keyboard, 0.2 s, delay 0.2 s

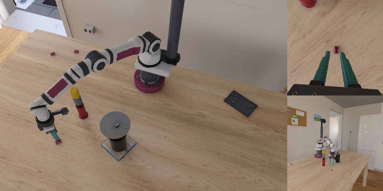R -407 1052 527, -2 100 3, 39 4 -92, 27. Camera 1118, 0 82 58, 100 1 0

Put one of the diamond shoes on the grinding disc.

> f8
